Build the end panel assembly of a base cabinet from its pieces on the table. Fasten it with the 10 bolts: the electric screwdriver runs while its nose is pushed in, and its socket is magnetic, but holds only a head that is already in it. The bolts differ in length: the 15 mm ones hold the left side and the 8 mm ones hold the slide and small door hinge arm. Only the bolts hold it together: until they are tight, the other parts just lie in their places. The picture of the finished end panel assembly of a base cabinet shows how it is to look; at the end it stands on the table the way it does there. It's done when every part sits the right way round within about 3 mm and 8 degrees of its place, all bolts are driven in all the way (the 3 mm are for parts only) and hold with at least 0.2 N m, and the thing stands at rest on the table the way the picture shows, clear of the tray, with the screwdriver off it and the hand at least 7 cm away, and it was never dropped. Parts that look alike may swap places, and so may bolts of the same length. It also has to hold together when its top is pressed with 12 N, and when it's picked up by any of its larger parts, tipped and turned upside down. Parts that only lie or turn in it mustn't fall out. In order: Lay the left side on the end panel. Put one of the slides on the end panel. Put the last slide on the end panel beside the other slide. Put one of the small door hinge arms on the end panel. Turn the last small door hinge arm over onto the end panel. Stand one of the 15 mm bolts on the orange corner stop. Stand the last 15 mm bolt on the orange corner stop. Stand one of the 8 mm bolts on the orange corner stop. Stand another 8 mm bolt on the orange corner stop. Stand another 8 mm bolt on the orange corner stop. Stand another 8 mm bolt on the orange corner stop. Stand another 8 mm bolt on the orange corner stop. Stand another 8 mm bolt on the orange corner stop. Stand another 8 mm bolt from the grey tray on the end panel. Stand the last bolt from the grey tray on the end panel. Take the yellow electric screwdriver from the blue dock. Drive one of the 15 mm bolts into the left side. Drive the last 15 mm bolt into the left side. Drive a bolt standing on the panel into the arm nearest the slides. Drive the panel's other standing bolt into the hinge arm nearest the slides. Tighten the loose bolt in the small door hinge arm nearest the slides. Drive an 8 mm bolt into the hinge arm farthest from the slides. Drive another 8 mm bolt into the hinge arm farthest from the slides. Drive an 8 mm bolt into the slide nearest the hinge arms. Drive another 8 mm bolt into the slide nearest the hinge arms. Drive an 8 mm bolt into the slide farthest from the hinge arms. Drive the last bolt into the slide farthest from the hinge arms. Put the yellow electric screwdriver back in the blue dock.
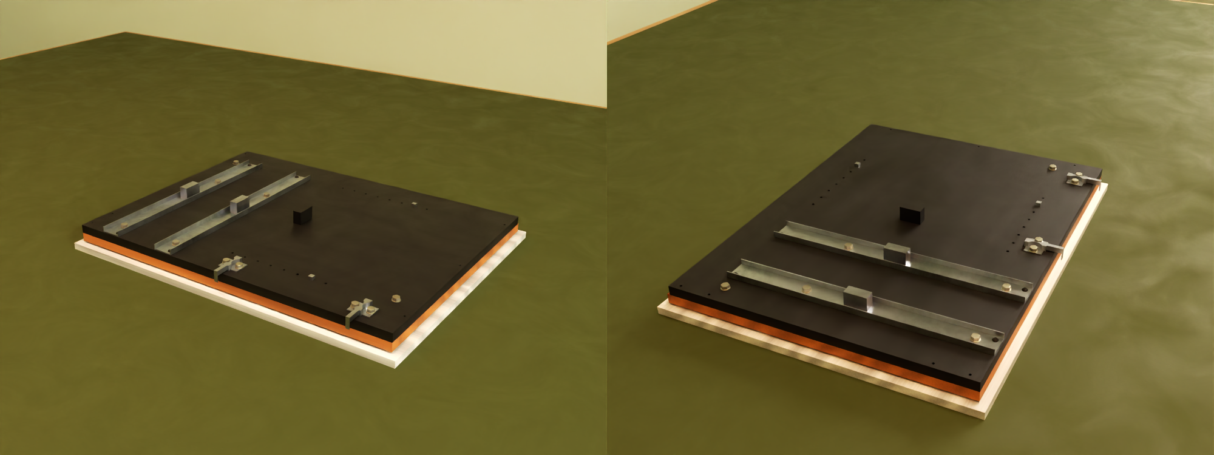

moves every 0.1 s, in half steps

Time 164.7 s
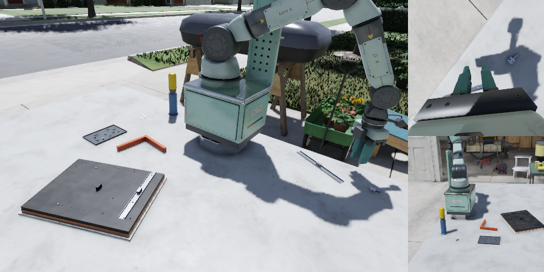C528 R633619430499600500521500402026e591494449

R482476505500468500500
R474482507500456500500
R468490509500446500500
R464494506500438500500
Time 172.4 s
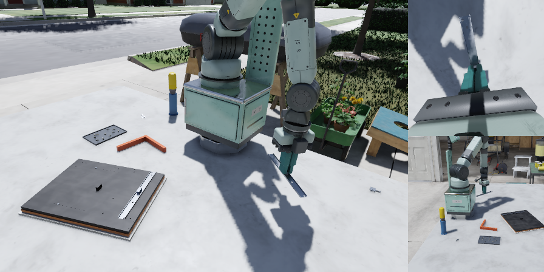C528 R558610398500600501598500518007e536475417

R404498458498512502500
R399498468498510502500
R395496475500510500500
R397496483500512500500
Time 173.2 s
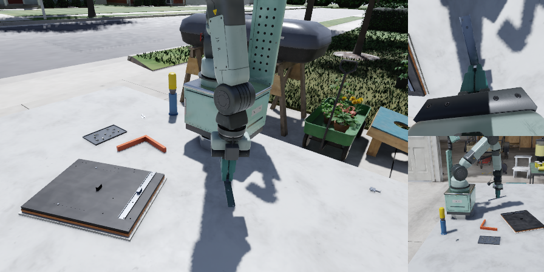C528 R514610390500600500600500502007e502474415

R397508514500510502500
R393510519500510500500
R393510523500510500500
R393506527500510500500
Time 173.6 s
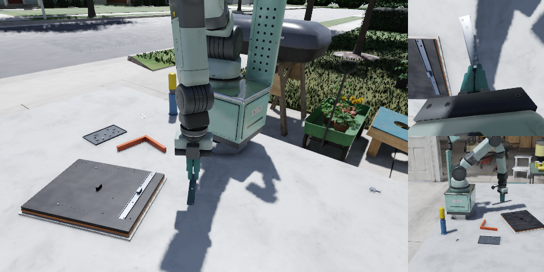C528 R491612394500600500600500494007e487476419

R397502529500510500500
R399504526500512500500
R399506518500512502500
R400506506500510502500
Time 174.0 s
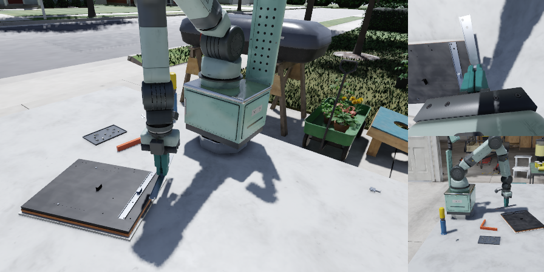C528 R469613399500600500599500486007e470478428

R398508496500510500500
R406512488500512500500
R413514482500510502500
R429518483500508502500
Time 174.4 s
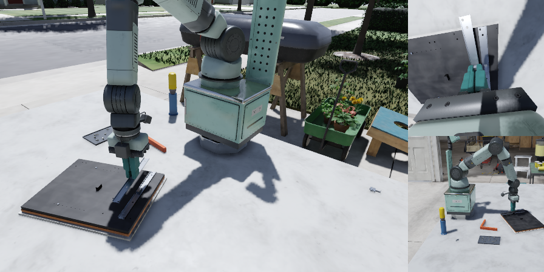C528 R448615397500600501598500478007e457484434

R452522488500506500500
R474526493
R488524497e484524497
R496518500
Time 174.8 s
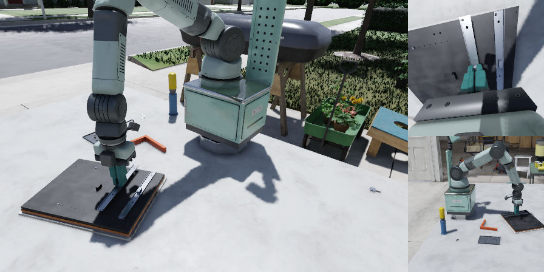C528 R441620395500600501597500476007e452491434

R500510500
hold
hold
R500500500
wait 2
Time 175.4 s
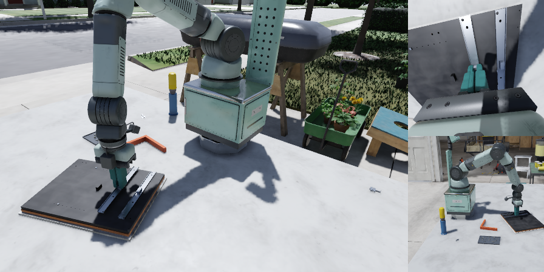C528 R441622395500600501597500476007e451492434

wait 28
R498502500
R498506502
R498506502500502498500
hold
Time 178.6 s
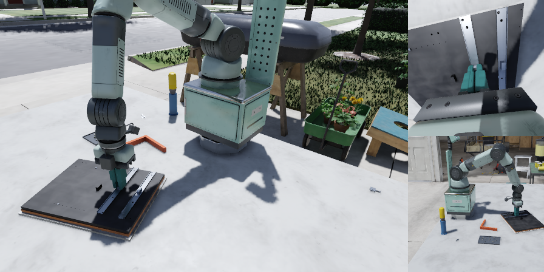C528 R441623396501600501597500475007e451493434

R500502500500500500500
R500504500
R500504500
hold
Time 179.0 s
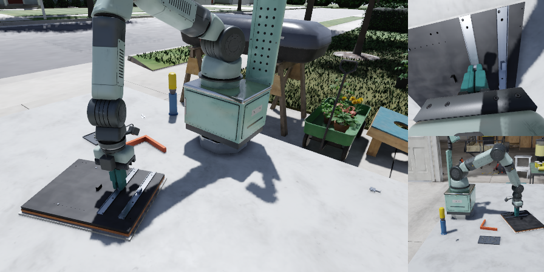C528 R441623395500600500597500475007e450493434

R500500500
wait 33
R500500500500500500514
hold
hold
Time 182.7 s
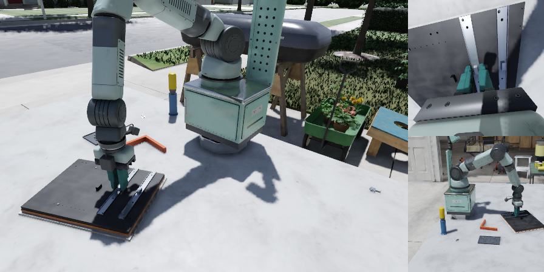C528 R441623395500600500597500475021e451493434

hold
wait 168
R500498500
R500494500
R498488504500502500500
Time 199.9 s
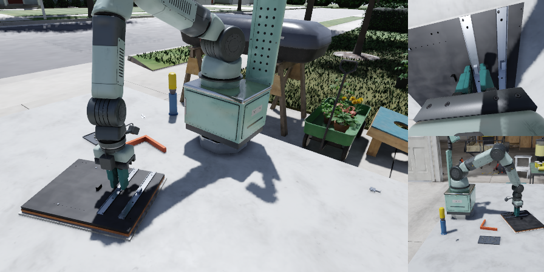C528 R441622395500600500597500475021e451493434

R497484512500506498500
R497478524500512496500
R494474544498520496500
R493476566496528494500
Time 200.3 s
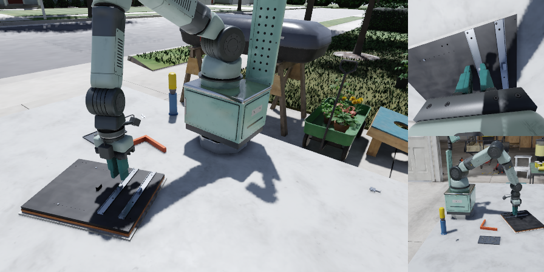C528 R440618401502600500594498467021e450488439

R496480584496538492500
R498482592496544492500
R494482596496546494500
R490484598496548494500
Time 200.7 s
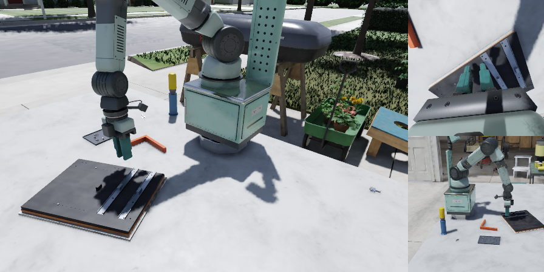C528 R439614420507600495579492439021e448481454

R486486599498550496500
R486488601498552498500
R488490600498552498500
R489492604500554500500
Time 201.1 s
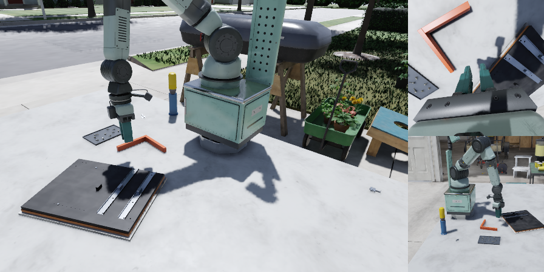C528 R436611445505599490545489412021e448476470

R489494604502554502500
R487494604502552504500
R487496606504554504500
R490498602506552504500
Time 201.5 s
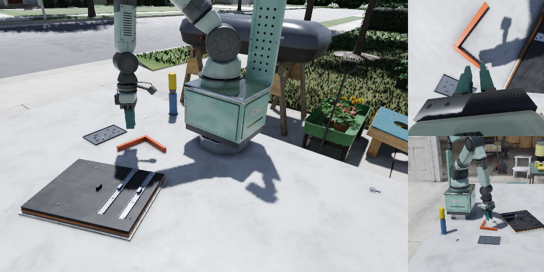C528 R434610467499600491508491401021e450472482

R489502604506552504500
R489504608506554506500
R487506606506552506500
R489506604508550506500
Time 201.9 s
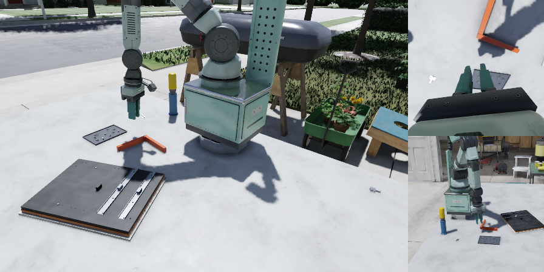C528 R431611490492600497468495405021e451472491

R492510602508552506500
R494514600508550506500
R493516604510548508500
R491516604510546508500
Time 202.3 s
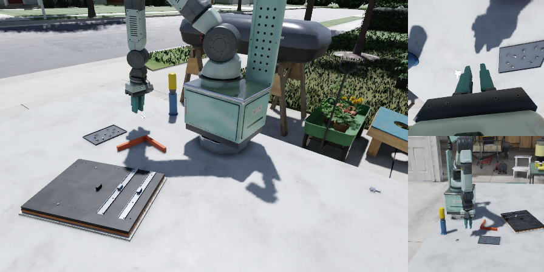C528 R430614512488599507436498423021e449475499

R492514598512544507500
R492516594512542507500
R492520582512536505500
R495522564510528504500
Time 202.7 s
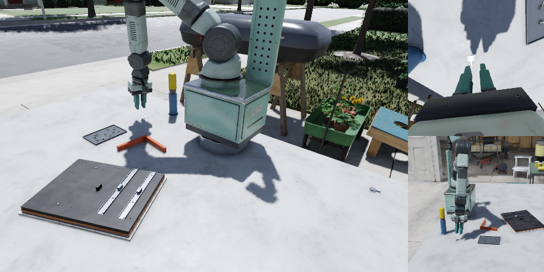C528 R428618531488597519417500445021e446480504

R498526544508518502500
R499528526504510502500
R497528512
R500522502
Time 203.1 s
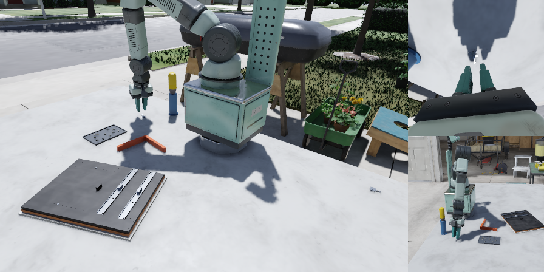C528 R428624536488597522413500450021e442487506

R502516498
R500510498
hold
hold
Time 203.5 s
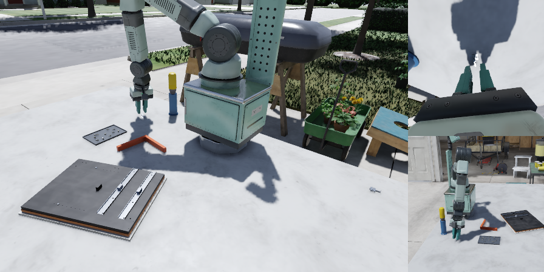C528 R428625535488597522413500450021e441489507

hold
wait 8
R500500500500500500494
R500502502
R500506502500502498500
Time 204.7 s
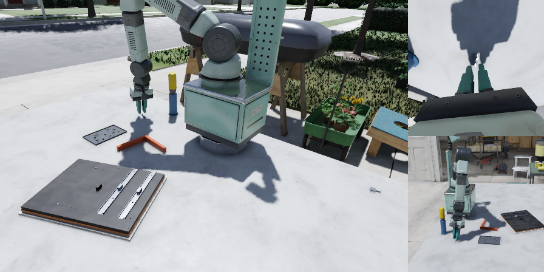C528 R428626536488597522413500450015e441489507

R498508502
R498508502
R500508504
R500508504
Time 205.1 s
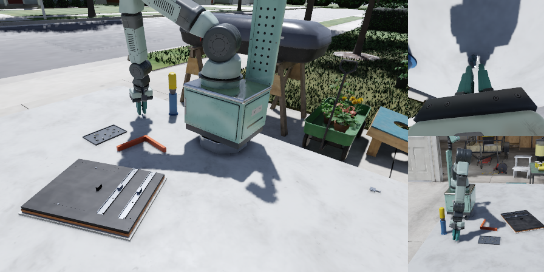C528 R428627536489597522413501451015e440491507

R500508502
hold
R500502500
R500502500500500500485
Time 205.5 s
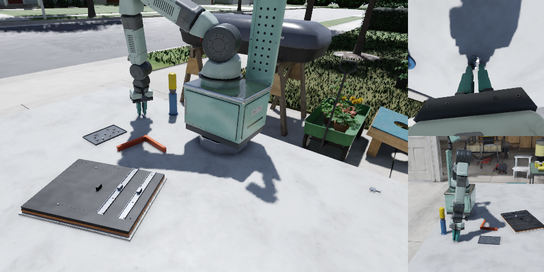C528 R428628536489597522413501451015e439492508

hold
hold
hold
hold
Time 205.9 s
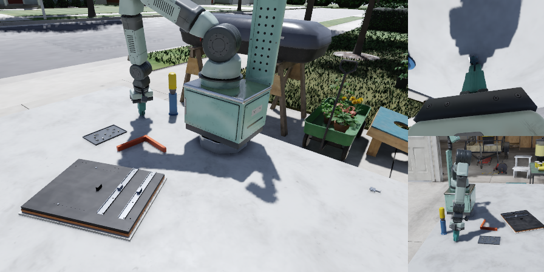C528 R428629536489597522413501451002e439492508

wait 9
R500498500
R500490500
R500478498
R502464492500502500500
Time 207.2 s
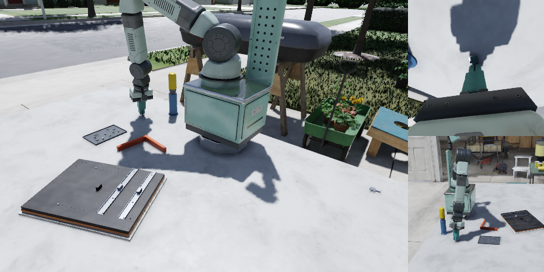C528 R428627536489597522413501451002e440490507

R503456480500504500500
R502452458500508500500
R499456438498512498500
R495468422496516498500
